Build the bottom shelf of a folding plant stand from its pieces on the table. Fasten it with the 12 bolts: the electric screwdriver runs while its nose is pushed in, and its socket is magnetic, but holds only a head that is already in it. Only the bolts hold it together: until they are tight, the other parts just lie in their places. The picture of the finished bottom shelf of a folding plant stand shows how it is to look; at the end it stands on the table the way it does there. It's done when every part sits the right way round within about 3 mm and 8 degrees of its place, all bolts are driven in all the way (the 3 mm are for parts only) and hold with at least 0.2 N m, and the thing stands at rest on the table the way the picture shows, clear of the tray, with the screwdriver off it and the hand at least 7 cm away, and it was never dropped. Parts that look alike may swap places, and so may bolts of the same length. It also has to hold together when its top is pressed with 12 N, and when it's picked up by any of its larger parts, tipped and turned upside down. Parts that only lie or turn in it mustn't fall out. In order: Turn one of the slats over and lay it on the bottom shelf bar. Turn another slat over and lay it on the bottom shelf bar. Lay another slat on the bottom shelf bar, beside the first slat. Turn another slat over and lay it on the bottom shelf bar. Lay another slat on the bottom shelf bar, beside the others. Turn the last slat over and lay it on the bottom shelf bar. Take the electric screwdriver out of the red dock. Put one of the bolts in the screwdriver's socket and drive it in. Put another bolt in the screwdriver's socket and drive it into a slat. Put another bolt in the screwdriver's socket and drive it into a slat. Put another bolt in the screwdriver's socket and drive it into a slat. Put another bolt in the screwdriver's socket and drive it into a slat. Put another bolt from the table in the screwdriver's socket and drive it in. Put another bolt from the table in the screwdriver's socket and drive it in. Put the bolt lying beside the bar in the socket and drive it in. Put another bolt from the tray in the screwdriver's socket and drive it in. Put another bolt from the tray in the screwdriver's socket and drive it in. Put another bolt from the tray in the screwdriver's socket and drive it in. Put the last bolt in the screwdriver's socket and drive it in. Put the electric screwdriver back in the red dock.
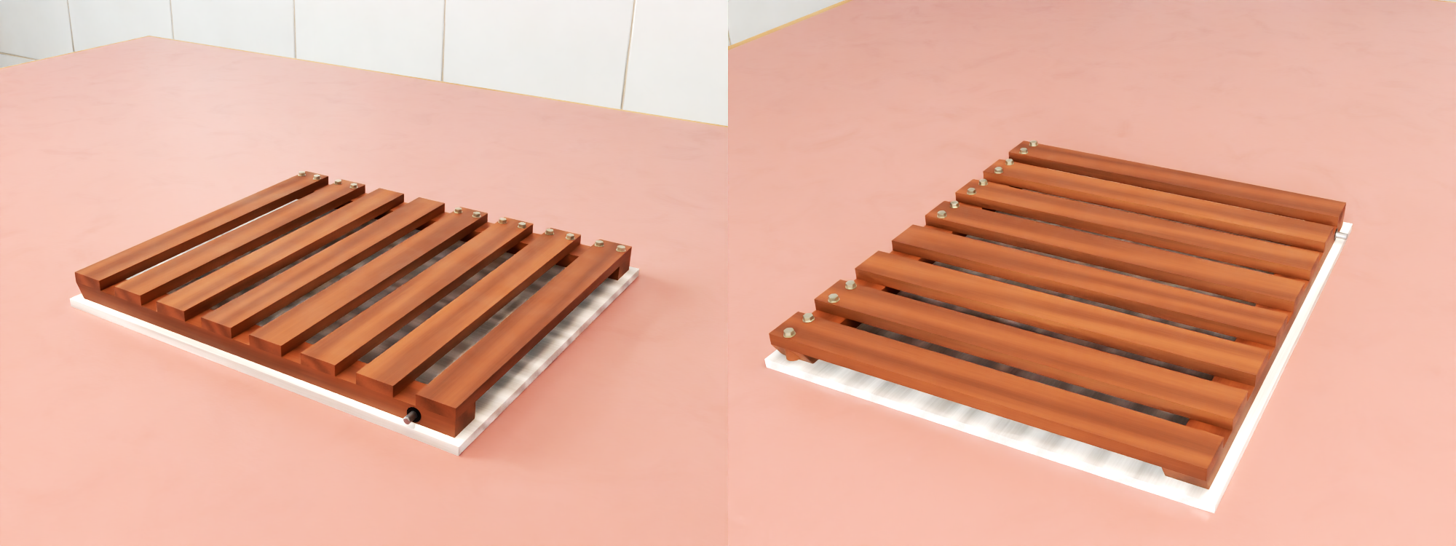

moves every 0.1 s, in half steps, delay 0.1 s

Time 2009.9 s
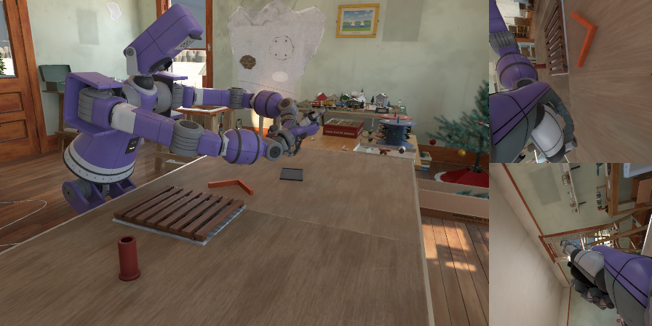C516 R559540554526427564596515478000t567595580i521535576m505529562r489527557e456560505 L549588565555564446579483559000t517460606i519448608m507455563r490457556e489545650

L500498500500496498500
hold
hold
hold
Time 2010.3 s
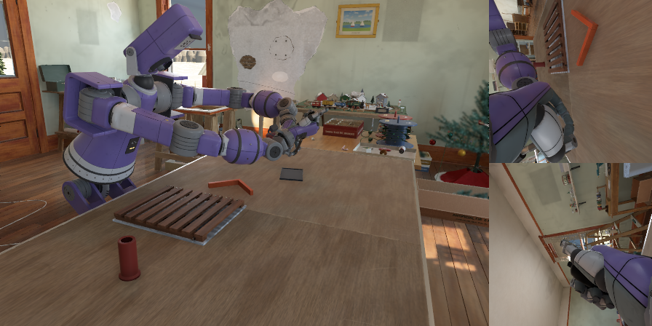C516 R559540554526427564596515478000t567595580i521535576m505529562r489527557e456560505 L550587565556564447577482561000t517460606i519448608m507455563r490457556e489545651

hold
hold
hold
hold
hold
hold
L500498498t502485491
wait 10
L500498502500498498500
L500498502500496498500
L498498502502496498500
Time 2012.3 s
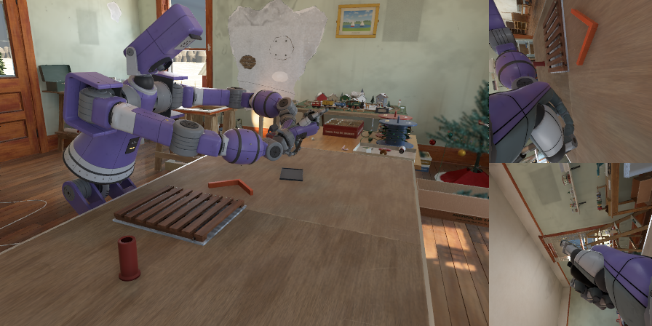C516 R559540554526427564596515478000t567595580i521535576m505529562r489527557e456560505 L550587565557563448577481561000t517460606i519448608m507455563r490457556e489544651

L496498500
L496500498
L498500496
L500502494500498500500
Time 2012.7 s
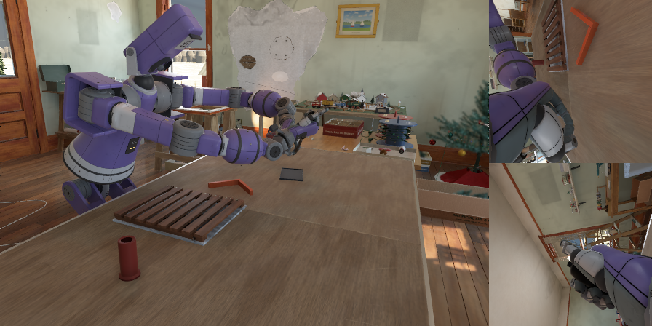C516 R559540554526428564596515478000t567595580i521535576m505529562r489527557e456560505 L549587565558564449576480562000t517460606i519448608m507455563r490457556e488544652

L502502494
L502502496500498498500
L504502500
L504500502
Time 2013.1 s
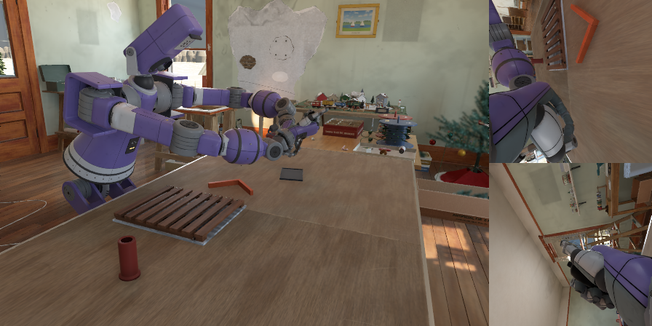C516 R559540554526428564596514478000t567595580i521535576m505529562r489527557e456560505 L550588564559563450575480563000t517460606i519448608m507455563r490457556e488544651

L502498504
Rr500501498 L500496504500498500500
L498494506
L496496504
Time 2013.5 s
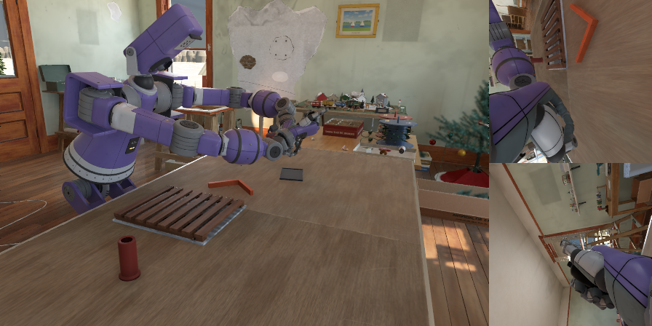C516 R559540554526427564596515478000t567595580i521535576m505529562r489527557e456560505 L550587564560563451574480564000t517460606i519448608m507455563r490457556e488544651

L494498500500500498500
L496500498500498498500
L498500498
L500500498
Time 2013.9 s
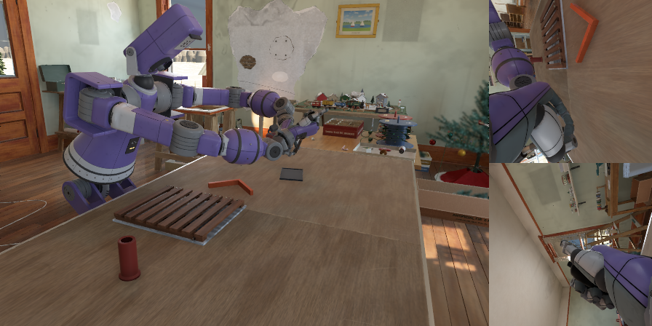C516 R559540554526428564596515478000t567595580i521535576m505529562r489526557e456560505 L549587565561562451574479564000t517460606i519448608m507455563r490457556e487544653

L500502498
L500502498502498500500
hold
L500500500
hold
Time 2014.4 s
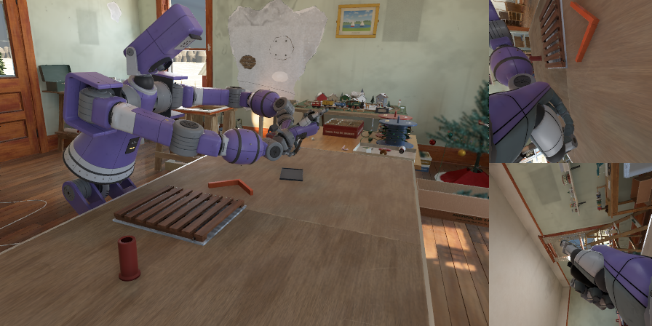C516 R559540554526428564596515478000t567595580i521535576m505529562r489526557e456560505 L550587564561563452573478565000t517460606i519448608m507455563r490457556e488544652

hold
hold
L500500500500500498500
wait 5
L500498500500502502500
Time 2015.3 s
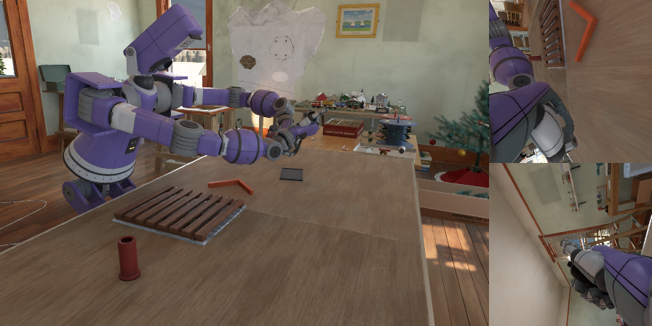C516 R559540554526428564596515478000t567595580i521535576m505529562r489526557e456560505 L550587564562562452573478565000t517460606i519448608m507455563r490457556e488544652

L500498502498506504500
L500496502498508504500
L498498500
L496498496
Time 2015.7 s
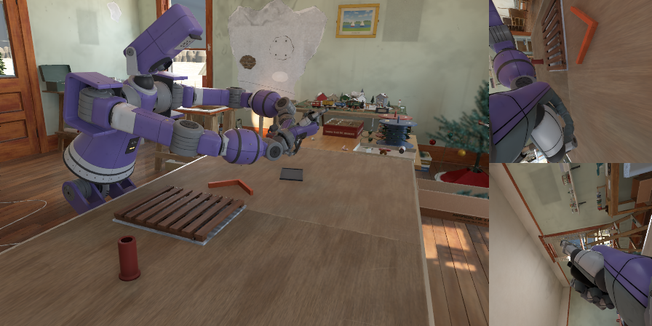C516 R559540554526427564596515478000t567595580i521535576m505529562r489526557e456560505 L550587565558563449576480562000t517460606i519448608m507455563r490457556e488544652

L498500494500498500500
L502502494
L504502496
L504500498500498498500
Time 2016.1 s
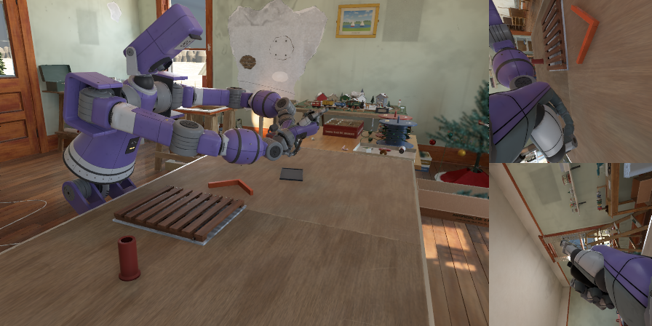C516 R559540554526428564596514478000t567595580i521535576m505529562r489526557e456560505 L550588564559563450575480563000t517460606i519448608m507455563r490457556e488545651

L504498500
L504498504
L502496504
L500496504500498500500
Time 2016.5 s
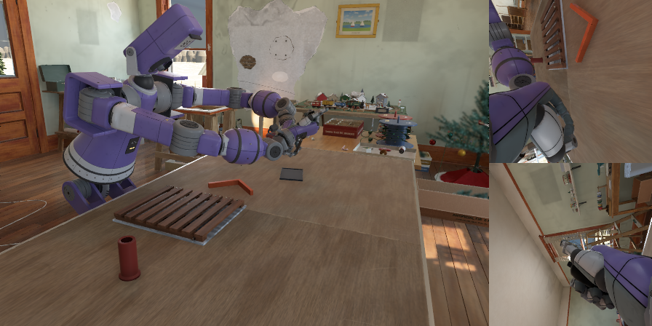C516 R559540554525428564596514478000t567595580i521534576m505529562r489526557e456560505 L550587564560563450574479564000t517460606i519448608m507455563r490457556e488545651

L496494502
L494496500502498498500
L496498498
L500500498500498498500
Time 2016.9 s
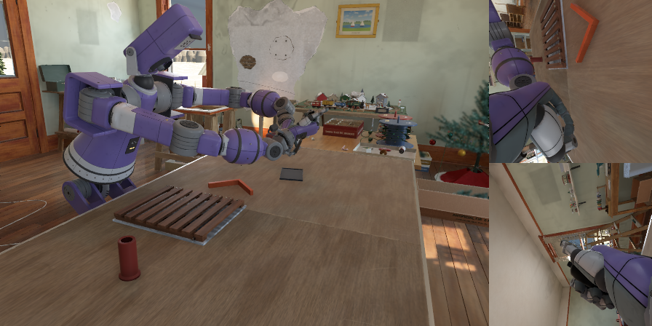C516 R559540554526428564596515478000t567595580i521535576m505529562r489526557e456560505 L550587565561563452573478564000t517460606i519448608m507455563r490457556e488544652

hold
hold
L500500498
hold
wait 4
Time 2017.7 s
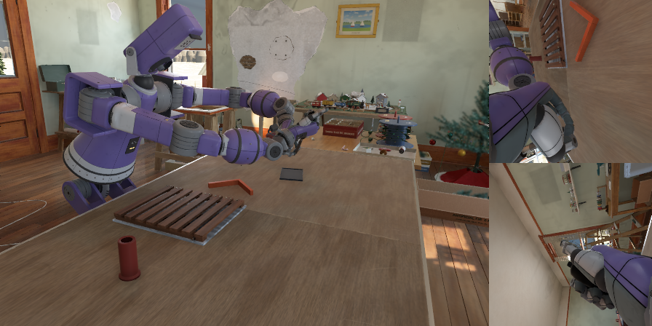C516 R559540554525428564596514478000t567595580i521535576m505529562r489526557e456560505 L550587564562562452573478565000t517460606i519448608m507455563r490457556e488544652

hold
L500500500500498500500
L498500500502492496500
L498500500505484490500
L498500500505478488500e491482513
L498500500505476486500
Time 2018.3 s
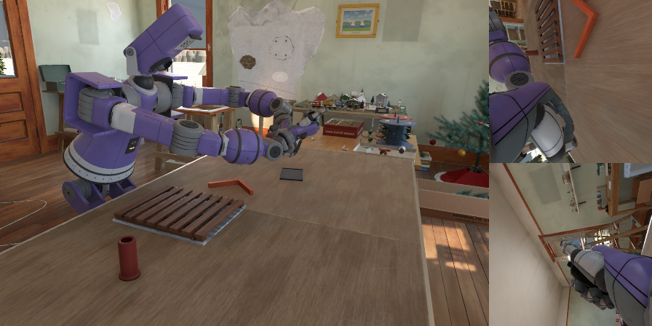C516 R559540554526428564596514478000t567595580i521535576m505529562r489526557e456560505 L550587564568560458566474570000t517460606i519448608m507455563r490457556e487544654

L498500500505478486500
L498502498505478488500
L498500498503480490500
L498500498503486492500
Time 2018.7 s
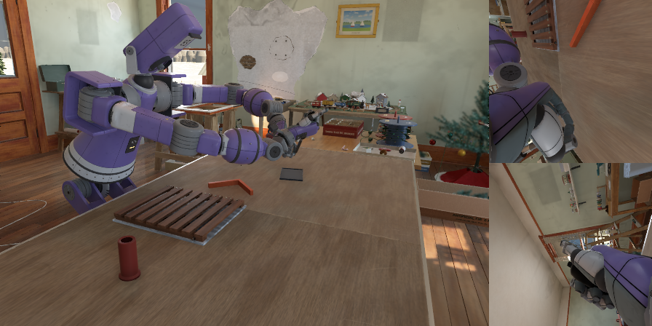C516 R559540554526428564596514478000t567595580i521535576m505529562r489526557e456559506 L550587565578555471553466578000t517460606i519448608m507455563r490457556e485540656

L500500500502492494500
hold
L500498500
hold
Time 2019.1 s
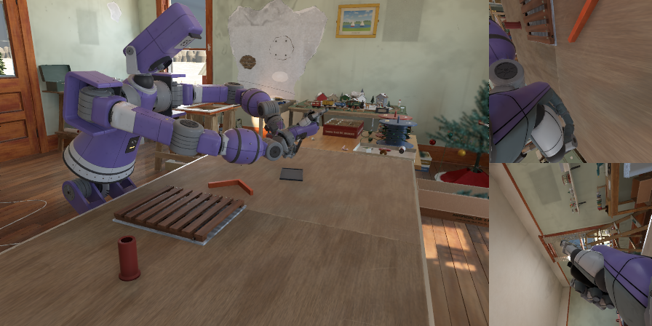C516 R559540554526428564596515478000t567595580i521535576m505529562r489526557e456559506 L550587565582552478546463581000t517460606i519448608m507455563r490457556e485540656

hold
hold
Lt503485491
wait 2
L500500500500502502500
hold
L500498498500498500500
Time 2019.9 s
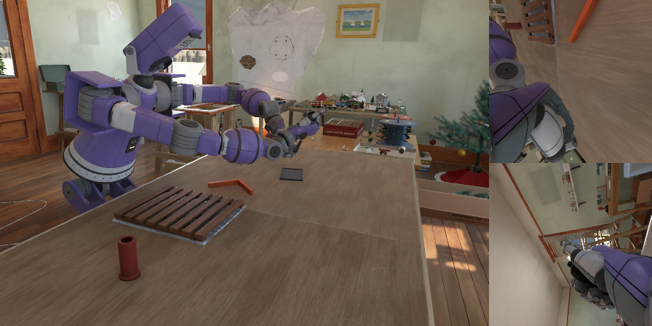C516 R559540554526428564596515478000t567595580i521535576m505529562r489526557e456559506 L550587565582553477546463581000t517460606i519448608m507455563r490457556e485540656

L500498498500498498500
hold
hold
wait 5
L500500500500496498500
